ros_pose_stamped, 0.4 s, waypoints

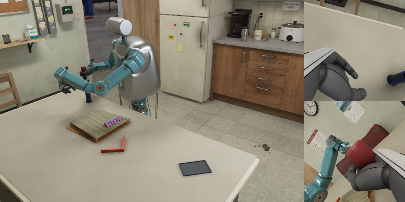R 369 -60 246, -26 97 2, 96 26 -4, 0, tips 34 65 102, 20 40 65, 6 39 65. L 510 35 178, -66 -34 -68, -74 44 50, 14, tips 15 -26 124, 15 -68 125, 7 -44 74. Base. Camera 556 1866 899, -31 -85 -43, -94 35 -3
right_pose: {position: {x: 0.3691, y: -0.0598, z: 0.2463}, orientation: {x: -0.436, y: -0.546, z: -0.423, w: 0.576}}
right_gripper: {position: 0.0000}
right_thumb: {thumb_x: 0.0344, thumb_y: 0.0648, thumb_z: 0.1021}
right_index: {index_x: 0.0203, index_y: 0.0396, index_z: 0.0655}
right_middle: {middle_x: 0.0058, middle_y: 0.0393, middle_z: 0.0648}
left_pose: {position: {x: 0.5104, y: 0.0349, z: 0.1784}, orientation: {x: 0.527, y: -0.749, z: -0.056, w: 0.399}}
left_gripper: {position: 0.0144}
left_thumb: {thumb_x: 0.0150, thumb_y: -0.0262, thumb_z: 0.1243}
left_index: {index_x: 0.0151, index_y: -0.0677, index_z: 0.1249}
left_middle: {middle_x: 0.0065, middle_y: -0.0436, middle_z: 0.0740}
base: {forward: 0.0000, left: 0.0000, turn_left: 0.000}

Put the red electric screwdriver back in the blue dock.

right_pose: {position: {x: 0.3671, y: -0.0594, z: 0.2366}, orientation: {x: -0.438, y: -0.543, z: -0.426, w: 0.576}}
right_thumb: {thumb_x: 0.0346, thumb_y: 0.0660, thumb_z: 0.1016}
right_index: {index_x: 0.0213, index_y: 0.0484, index_z: 0.0582}
right_middle: {middle_x: 0.0058, middle_y: 0.0473, middle_z: 0.0567}
left_pose: {position: {x: 0.5103, y: 0.0346, z: 0.1787}, orientation: {x: 0.526, y: -0.749, z: -0.055, w: 0.399}}
left_gripper: {position: 0.0142}
left_thumb: {thumb_x: 0.0152, thumb_y: -0.0267, thumb_z: 0.1243}
left_index: {index_x: 0.0152, index_y: -0.0666, index_z: 0.1249}
left_middle: {middle_x: 0.0065, middle_y: -0.0436, middle_z: 0.0741}
base: {forward: -0.0003, left: 0.0005, turn_left: 0.000}
